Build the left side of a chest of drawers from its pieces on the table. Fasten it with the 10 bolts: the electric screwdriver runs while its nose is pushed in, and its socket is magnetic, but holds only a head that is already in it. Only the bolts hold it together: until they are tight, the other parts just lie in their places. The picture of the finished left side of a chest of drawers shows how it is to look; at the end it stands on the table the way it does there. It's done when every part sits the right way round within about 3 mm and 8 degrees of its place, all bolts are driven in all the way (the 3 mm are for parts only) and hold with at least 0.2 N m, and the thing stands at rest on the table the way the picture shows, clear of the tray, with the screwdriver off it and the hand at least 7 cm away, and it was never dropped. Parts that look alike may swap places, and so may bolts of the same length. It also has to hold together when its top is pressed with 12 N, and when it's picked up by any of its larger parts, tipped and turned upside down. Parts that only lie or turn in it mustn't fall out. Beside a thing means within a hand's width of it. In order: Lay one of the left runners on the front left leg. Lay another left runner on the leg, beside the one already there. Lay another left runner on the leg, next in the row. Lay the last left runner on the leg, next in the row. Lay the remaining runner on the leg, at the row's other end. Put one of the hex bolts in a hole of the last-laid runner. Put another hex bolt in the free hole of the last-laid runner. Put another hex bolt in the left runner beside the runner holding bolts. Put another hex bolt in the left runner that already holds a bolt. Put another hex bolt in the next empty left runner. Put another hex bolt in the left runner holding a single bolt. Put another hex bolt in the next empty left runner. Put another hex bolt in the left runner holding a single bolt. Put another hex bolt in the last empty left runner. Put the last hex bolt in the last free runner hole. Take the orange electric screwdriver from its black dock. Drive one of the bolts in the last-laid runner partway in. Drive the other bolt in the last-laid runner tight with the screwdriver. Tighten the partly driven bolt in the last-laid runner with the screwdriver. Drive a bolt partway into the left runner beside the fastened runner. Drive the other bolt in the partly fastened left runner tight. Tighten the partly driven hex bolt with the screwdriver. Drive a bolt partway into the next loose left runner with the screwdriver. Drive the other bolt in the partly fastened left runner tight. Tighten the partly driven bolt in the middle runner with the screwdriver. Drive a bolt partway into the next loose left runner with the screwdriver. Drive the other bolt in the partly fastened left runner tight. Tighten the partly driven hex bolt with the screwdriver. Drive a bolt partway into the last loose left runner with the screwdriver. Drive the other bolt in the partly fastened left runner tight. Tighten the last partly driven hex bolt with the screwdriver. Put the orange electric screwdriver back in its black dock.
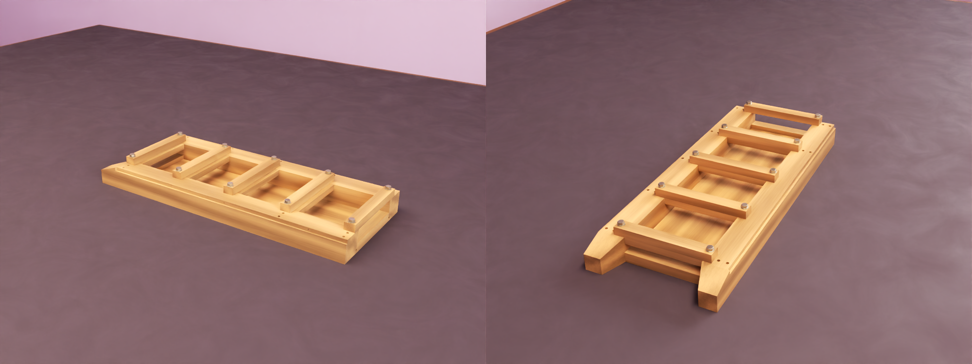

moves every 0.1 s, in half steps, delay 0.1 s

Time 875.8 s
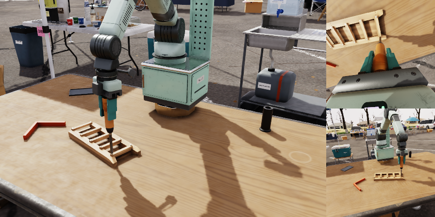C524 R456613479496600496569500428034e485501538

hold
hold
hold
hold
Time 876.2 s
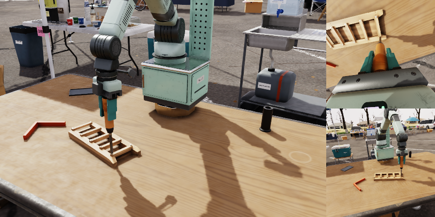C524 R456613479496600496569500428034e485501537

hold
hold
hold
hold
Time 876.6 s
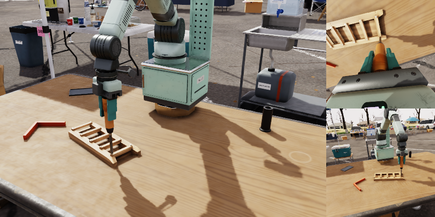C524 R456613479496600496569500428034e485501537

R500508500
hold
R500510500
hold
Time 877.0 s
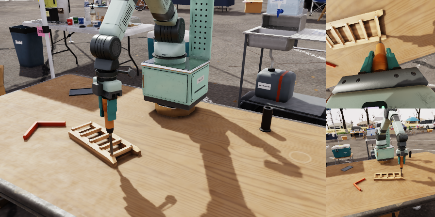C524 R456613479496600496569500428034e485501537

hold
hold
hold
hold
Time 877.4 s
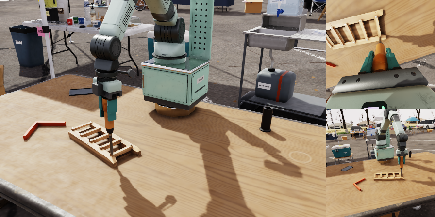C524 R456613479496600496569500428034e485501537

hold
hold
hold
R500510500
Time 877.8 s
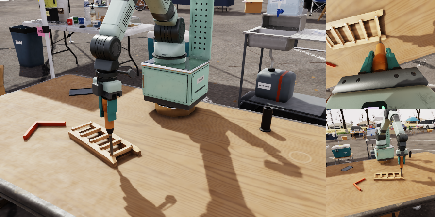C524 R456613479496600496569500428034e485501537

hold
hold
hold
hold
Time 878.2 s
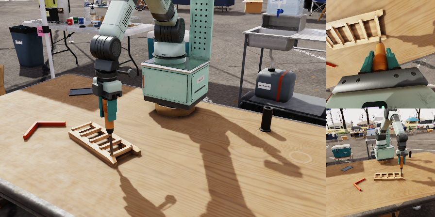C524 R456613479496600496569500428034e485501537

hold
hold
hold
hold
